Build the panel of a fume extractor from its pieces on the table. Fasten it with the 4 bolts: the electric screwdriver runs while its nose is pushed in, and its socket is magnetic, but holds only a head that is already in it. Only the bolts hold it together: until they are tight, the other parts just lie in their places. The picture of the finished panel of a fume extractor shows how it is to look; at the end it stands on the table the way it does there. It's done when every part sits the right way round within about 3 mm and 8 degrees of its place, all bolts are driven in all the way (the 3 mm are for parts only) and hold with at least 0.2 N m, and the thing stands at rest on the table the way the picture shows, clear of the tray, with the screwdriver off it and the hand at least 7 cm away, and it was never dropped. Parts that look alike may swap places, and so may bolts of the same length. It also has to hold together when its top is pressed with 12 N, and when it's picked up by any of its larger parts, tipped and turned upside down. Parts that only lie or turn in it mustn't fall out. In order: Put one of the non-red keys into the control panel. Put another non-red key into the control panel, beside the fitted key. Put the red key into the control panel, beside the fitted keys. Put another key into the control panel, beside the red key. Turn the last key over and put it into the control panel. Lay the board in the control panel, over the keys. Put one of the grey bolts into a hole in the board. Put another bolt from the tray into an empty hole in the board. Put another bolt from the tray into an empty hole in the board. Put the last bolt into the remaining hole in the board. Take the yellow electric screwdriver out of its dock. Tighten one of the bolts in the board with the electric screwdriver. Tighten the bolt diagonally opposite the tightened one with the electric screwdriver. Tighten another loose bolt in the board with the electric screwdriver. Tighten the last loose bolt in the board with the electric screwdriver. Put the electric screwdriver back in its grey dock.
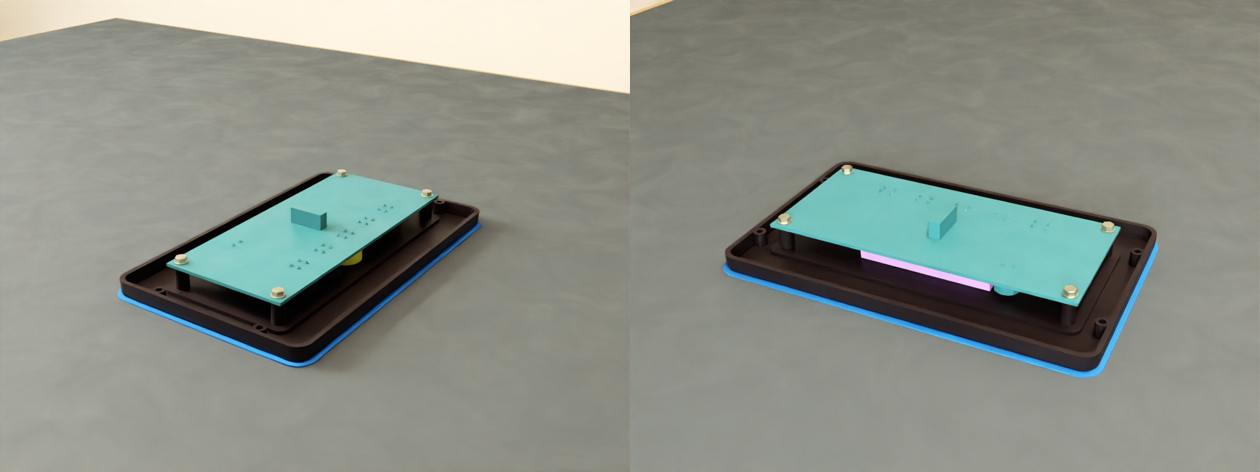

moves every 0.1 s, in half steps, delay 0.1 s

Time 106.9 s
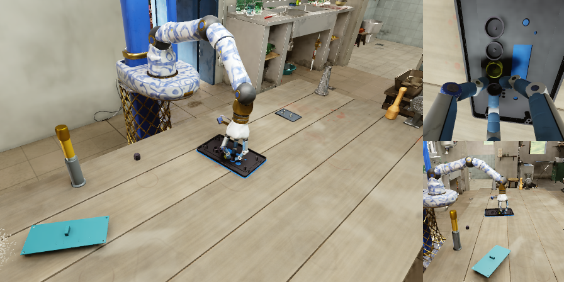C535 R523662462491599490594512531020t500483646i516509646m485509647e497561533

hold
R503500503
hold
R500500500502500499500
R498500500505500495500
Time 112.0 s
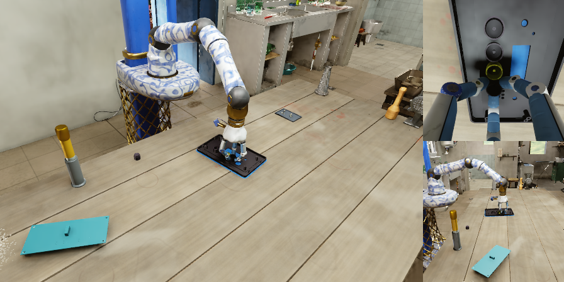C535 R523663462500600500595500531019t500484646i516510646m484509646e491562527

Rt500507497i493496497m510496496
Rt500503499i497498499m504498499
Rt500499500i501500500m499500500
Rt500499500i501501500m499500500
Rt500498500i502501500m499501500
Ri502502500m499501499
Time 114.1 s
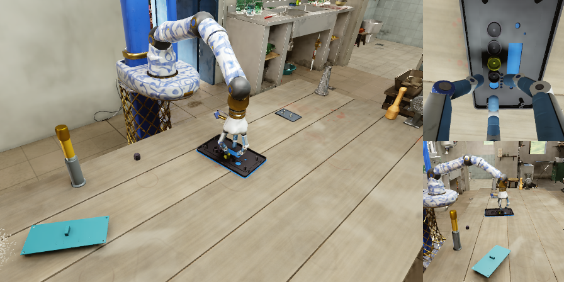C535 R523654461500600500595500531036t500475647i522513647m477513647e490557528

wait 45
R494500500500502500500t500494500i505503500m496502500
R481500501500506500500
R463498501500512500500t500496500
R447496499500520500500
R428498499500526500500
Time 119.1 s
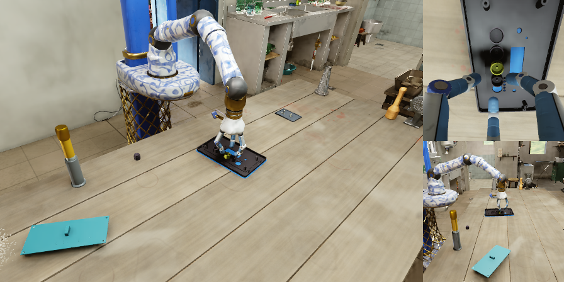C535 R519654462500600500596500527045t500469647i527515647m474515647e489555528

R412500499500532500500
R403502501500534500500e475468500
R403502503502534500500
R402502505501534502500
R398498504500536502500
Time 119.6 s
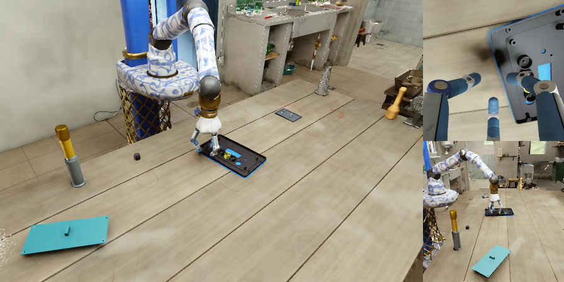C535 R496655462501600500600499499046t500469647i527516647m473515647e482546528

R400496504500534500500
R400494504502536500500
R401496502502536500500
R399498500500534502500
R400500498500534502500
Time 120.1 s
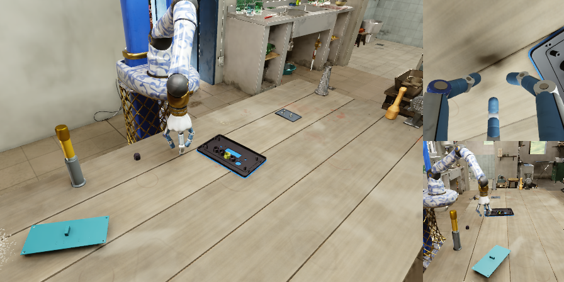C535 R469654463501600500594499466046t500469647i527516647m473515647e472540526

R406500497502534500500e469502484
R406500497502534500500
R404498497500534500500
R408498498500532500500
R420498499500528500500
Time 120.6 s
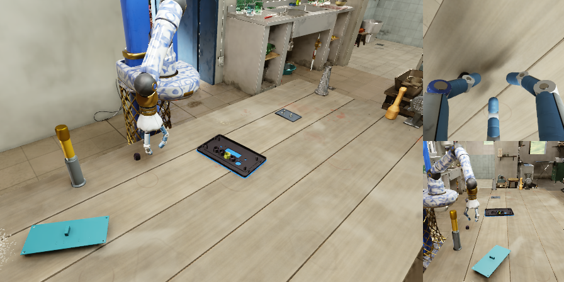C535 R443654462501600501578500438046t500469647i527516647m473515647e461539522

R440498502500522502500
R460496503500514502500
R479496503500508500500
hold
hold
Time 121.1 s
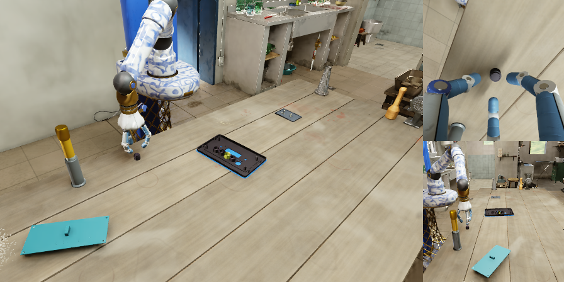C535 R429653462501600500566500425046t500469647i527516647m473515647e455539520

hold
R500500500
hold
hold
hold
hold
R500500500
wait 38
Ri499499500m502499500
R500500500501500494500t500504499i495497498m506497498
R499500498503500488500t500508498i490494497m510494497
R497500497503500478500t500510497i488493496m512493495
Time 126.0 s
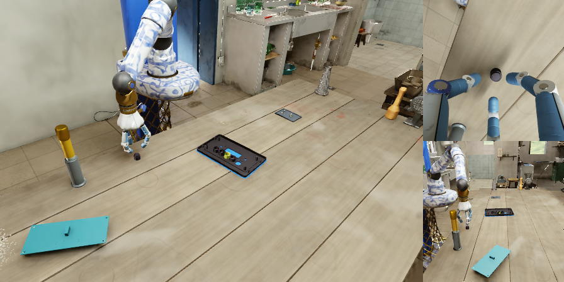C535 R428653462502600501566499425043t500470646i526515647m475514647e454540519

R497500497505500470500t500499501i502501501m497502501
R495500497507500463500
R492500498509500457500
R490500498507500454500e421540476
R490502498507500454500
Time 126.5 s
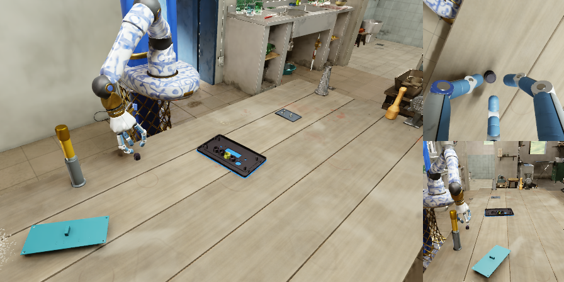C535 R428653462530595507564485424039t500472647i523514646m477514646e438544515

R492504498509500455500
R492504498510500453500
R493504496508500452500
R495506497507502456500
R494506499508502461500
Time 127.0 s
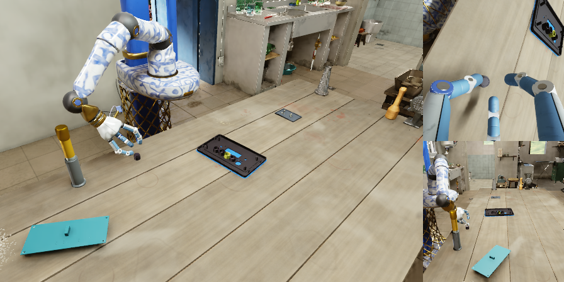C535 R427653461562577513555469423040t500472647i524514646m476514647e419559511

R494504499506500467500
R494504500504500476500
R498504501502500484500
R502508500
R506516500
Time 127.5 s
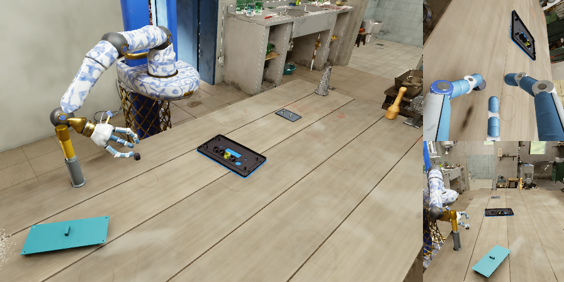C535 R426654461582555517544458421040t500472647i524514646m476514647e408575510

R512526501
R512530501
R512530503
R509524504
R507514504
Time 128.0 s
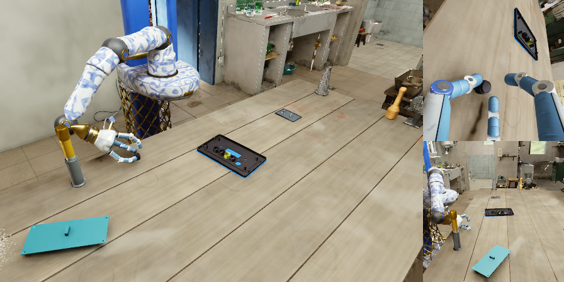C535 R428659461583554517544458421040t500472647i524514646m476514647e408580510

R504508501t500504500i497498500m503498500
Rt500505500i496498500m504497500
Rt500505500i496498500m504497500
Rt500504500i496498500m504497500
Rt500501500i499499500m501499500
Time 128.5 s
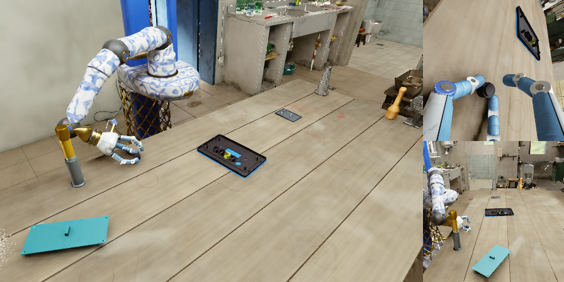C535 R430662461582554517544458421032t500477647i521512646m479512647e409581509

Rt500505498i495497498m506497498
Rt500508497i492495496m510495496
Rt500509496i490494495m511494494
Ri493496497m508493495
Rt500508497m507490496
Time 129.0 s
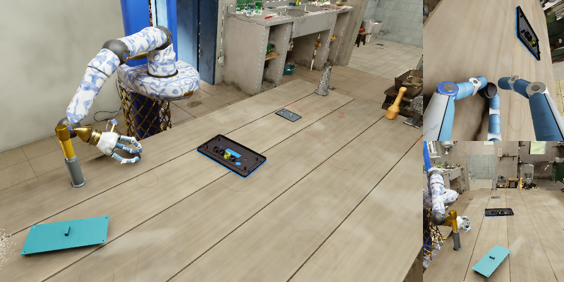C535 R430662461582554517544458421021t500480646i513507643m484513646e409580509

Rm505490497
Rm505489497
hold
Rt500507498i501500501m505490497
Rt500506498i502501502m505491497
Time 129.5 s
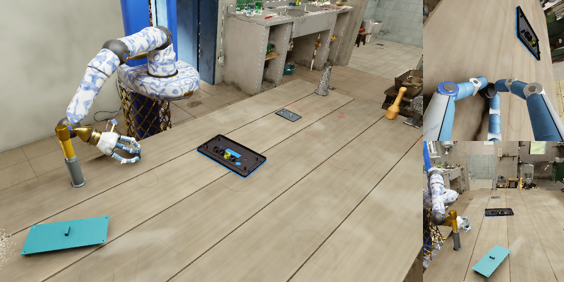C535 R430662461582554517544458421018t500480646i509505642m484512646e409580509

Rt500505498i503502502m503492497
Rt500504498i504503502m502494498
Rt500503499i504503502m501495499
Rt500502499i504502501m501496499
R504498501500500510500t500503499
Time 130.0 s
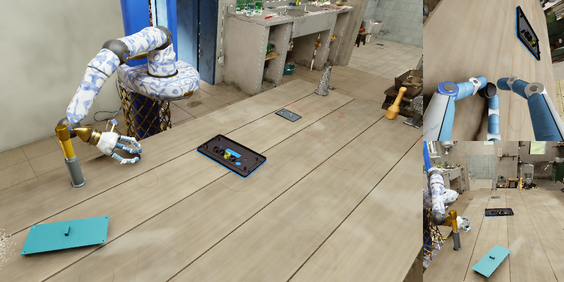C535 R430662461582554517544458421022t500480646i514508644m482511646e409580509

R508494502496500526500i501500500m503496498
R512490503493500535500t500505498i498499499m505495497
R512490503493500537500m506494497
R512494503492500539500t500506498i497498499e569426503
R512496503492500539500
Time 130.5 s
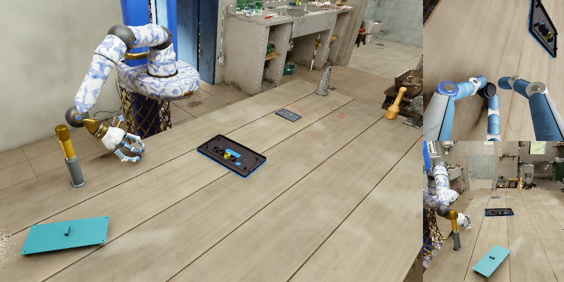C535 R431662462569571514552465422023t500480646i514508644m482511646e418565509

R514496503492500539500
R514496503492500539500
R516496502492498539500t500505498i501501500m504494498
R516496502494498540500t500504498i502501501m503494498
R514500501494500540500i502502501m503495498
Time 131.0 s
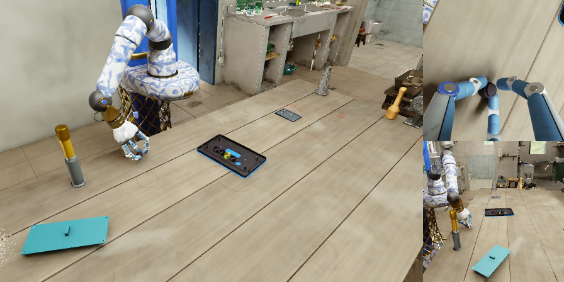C535 R434662462539592507562480424021t500480647i513507644m482511646e437550512

R514504501492500539500t500503499m503495499
R514506501492500539500t500505498i499500500m505494498
R512506501493500535500m506493497
R512506501496500526500
R508504502m505494497
